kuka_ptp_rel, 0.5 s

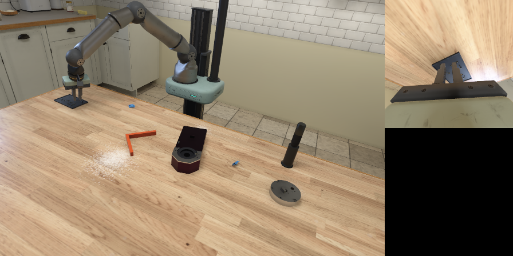R joints 30 49 9 77 -28 56 -71, 593 -312 52, -8 -26 -96, 90 -44 5, 15. Torso joints 430. Base. Camera 1335 671 617, -77 -35 -53, -46 89 8

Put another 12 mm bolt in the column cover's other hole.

PTP_REL {A1 10.65, A2 8.64, A3 2.29, A4 -16.83, A5 8.80, A6 5.93, A7 -5.56}
